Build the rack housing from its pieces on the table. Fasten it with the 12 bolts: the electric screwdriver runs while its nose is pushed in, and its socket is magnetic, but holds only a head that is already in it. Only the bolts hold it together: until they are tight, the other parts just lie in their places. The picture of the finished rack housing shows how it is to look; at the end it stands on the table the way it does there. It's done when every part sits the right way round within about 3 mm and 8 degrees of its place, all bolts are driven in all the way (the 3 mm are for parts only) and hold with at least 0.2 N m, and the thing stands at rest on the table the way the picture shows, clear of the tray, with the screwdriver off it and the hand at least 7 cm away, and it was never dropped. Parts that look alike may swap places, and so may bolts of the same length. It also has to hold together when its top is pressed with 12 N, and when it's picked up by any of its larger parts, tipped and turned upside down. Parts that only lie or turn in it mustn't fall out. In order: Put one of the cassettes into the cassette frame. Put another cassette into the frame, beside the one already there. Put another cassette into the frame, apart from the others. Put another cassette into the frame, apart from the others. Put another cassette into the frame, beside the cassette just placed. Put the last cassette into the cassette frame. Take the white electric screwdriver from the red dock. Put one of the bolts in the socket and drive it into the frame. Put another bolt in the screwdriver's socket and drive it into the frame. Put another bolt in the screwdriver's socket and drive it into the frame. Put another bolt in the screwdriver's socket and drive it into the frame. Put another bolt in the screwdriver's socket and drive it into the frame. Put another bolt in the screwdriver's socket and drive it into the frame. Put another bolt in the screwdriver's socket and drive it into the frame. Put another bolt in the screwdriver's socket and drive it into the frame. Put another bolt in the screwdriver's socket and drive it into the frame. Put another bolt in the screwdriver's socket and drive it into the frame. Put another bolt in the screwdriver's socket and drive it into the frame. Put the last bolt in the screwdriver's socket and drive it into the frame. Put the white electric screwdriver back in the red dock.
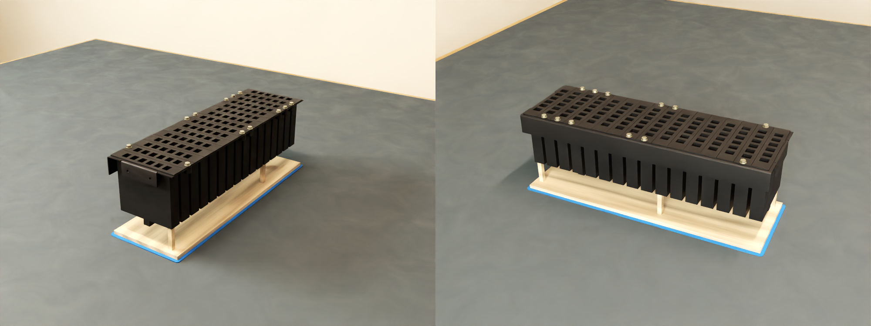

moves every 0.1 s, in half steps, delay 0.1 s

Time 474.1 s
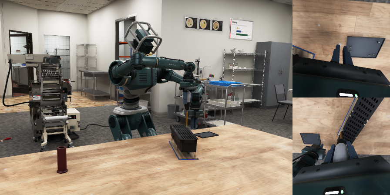C508 R563561638499600499430499429035e489499631 L582610679500600504597499524011e600547750

L526508503496596501500
L524508503498596502500
L524510503500594500500e505484505
L520514503500582500500
L514520502500560500500
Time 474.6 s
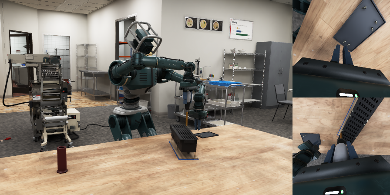C508 R563561638499600499430499429035e489499631 L589613680501600500579499438011e602545753

L508522503500536500500
L504518501498516500500
L500512500
L500506502
L500502500
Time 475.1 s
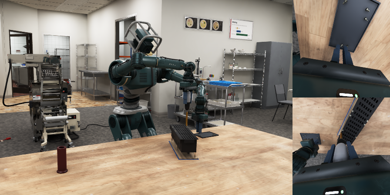C508 R563561638499600499430499429035e489499631 L591618681500600499556499417011e602545753

hold
hold
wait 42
R500500500 L502504502500502500500
R500502500 L504510502
R500504500 L504516502502502500500
